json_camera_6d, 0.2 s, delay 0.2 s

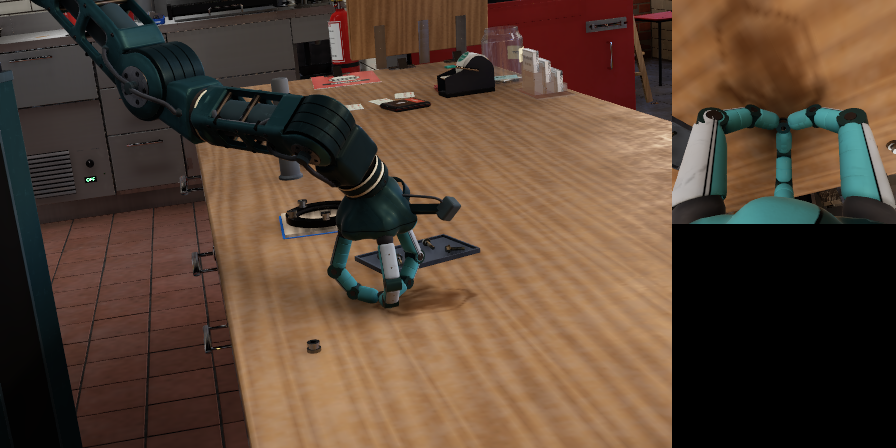R 60 98 1256, 11 96 27, -75 26 -61, 12, tips 0 -15 136, 12 7 136, -12 7 136. Base. Camera 1194, -11 -96 -27
{"arm": {"position": [0.060, 0.098, 1.256], "rotation": [0.656, 0.133, -0.743, -0.747, 0.256, -0.614], "gripper": 0.012, "thumb": [0.000, -0.015, 0.136], "index": [0.012, 0.007, 0.136], "middle": [-0.012, 0.007, 0.136]}, "base": [0.000, 0.000, 0.000]}

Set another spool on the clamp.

{"arm": {"position": [0.054, 0.046, 1.272], "rotation": [0.657, 0.133, -0.742, -0.746, 0.257, -0.614], "gripper": 0.000, "thumb": [0.000, -0.014, 0.135], "index": [0.010, 0.006, 0.135], "middle": [-0.010, 0.005, 0.135]}, "base": [0.000, 0.000, 0.000]}
